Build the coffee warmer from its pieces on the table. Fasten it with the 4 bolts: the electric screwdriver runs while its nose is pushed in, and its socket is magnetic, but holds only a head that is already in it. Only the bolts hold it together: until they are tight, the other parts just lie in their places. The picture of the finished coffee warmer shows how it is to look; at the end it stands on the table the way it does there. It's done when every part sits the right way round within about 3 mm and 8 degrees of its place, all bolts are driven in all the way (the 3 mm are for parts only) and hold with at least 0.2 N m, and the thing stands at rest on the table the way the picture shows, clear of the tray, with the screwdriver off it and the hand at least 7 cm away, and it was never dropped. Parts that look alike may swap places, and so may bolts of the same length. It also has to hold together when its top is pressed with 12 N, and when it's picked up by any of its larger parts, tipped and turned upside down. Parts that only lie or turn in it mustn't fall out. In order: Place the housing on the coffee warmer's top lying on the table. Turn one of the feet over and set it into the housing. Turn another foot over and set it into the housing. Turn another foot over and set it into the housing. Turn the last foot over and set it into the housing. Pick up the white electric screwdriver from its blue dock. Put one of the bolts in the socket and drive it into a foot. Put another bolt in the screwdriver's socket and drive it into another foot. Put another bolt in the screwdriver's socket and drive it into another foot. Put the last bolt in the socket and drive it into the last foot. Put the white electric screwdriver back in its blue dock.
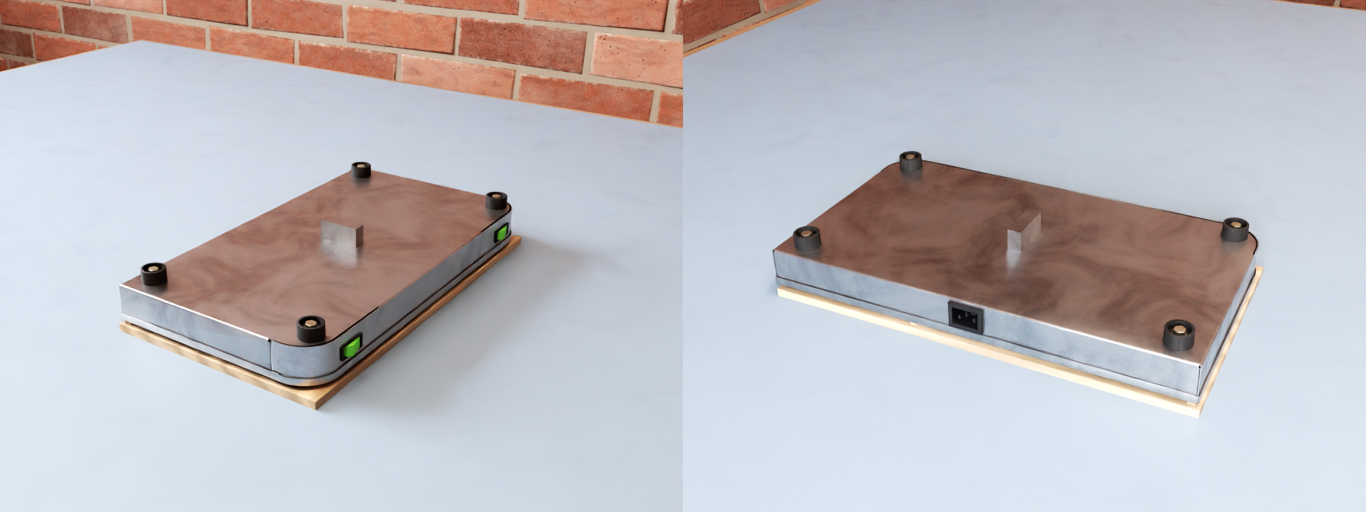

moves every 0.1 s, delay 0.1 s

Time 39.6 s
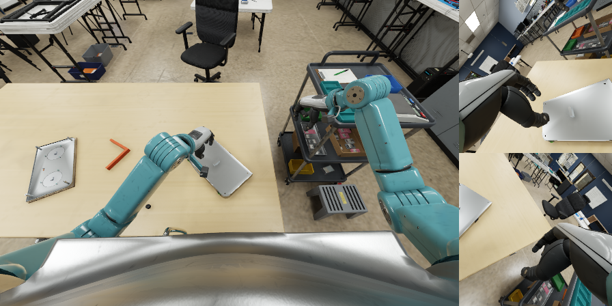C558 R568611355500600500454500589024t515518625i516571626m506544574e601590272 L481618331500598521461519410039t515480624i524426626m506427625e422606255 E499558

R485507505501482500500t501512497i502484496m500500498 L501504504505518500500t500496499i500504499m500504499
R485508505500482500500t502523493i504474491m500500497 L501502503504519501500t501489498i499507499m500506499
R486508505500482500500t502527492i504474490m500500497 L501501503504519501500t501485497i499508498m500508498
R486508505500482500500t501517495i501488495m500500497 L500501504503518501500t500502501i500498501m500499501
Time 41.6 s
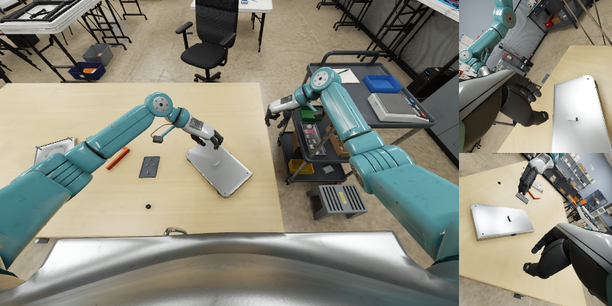C558 R547621362500600500403500523015t516526624i516567625m506544574e587582291 L483623339513598513403510522034t515478625i524429626m506429625e410580286 E499558

L502500503497518504500
L502500504497518504500
L502499504497518505500
L502499503497518505500
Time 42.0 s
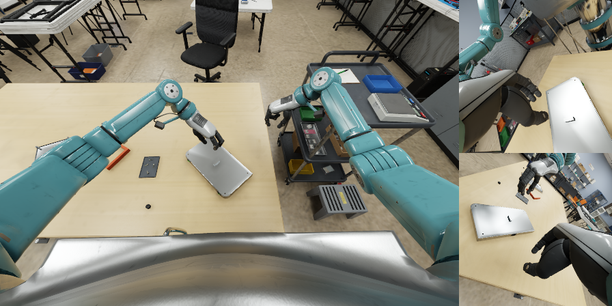C558 R547621362500600500403500523015t516526624i516567625m506544574e587582291 L484623340510599506412506546034t515478625i524429626m506429625e420576294 E499558

L502499503497517504500
L501500503497515503500
L501499502497512503500
L501499501498508503500
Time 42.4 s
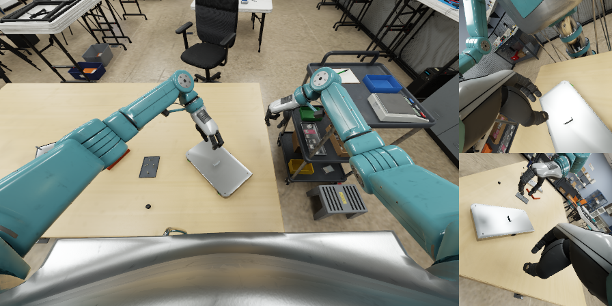C558 R547621362500600500403500523015t516526624i516567625m506544574e587582291 L485623341505600499425504567034t515478625i524429626m506429625e432570300 E499558

L501499501499505502500
hold
hold
hold
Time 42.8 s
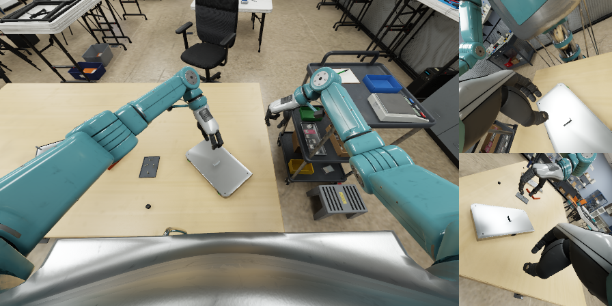C558 R547621362500600500403500523015t516526624i516567625m506544574e587582291 L485623341503600497431504573034t515478625i524429626m506429625e437567302 E499558

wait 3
R500502500 L500502500
R499507500e499507500 L500507500e501511499
R499515500e499516501 L500515500e502524498
R500522500e501525501 L500523500e501535498
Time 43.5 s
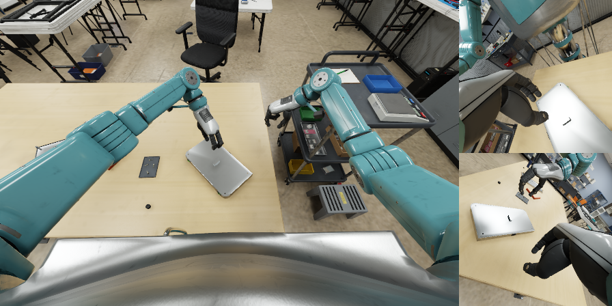C558 R547622362500600501403500523015t516526624i516567625m506544574e587583291 L485624341502600497431504573034t515478625i524429626m506429625e438569302 E499558

R500527501e502531502 L500527501e500540499
R500530500e503535502 L500530500e499543500
R500530500e504537503 L500530500e498544501
R500528500e506536504 L500528500e497544502
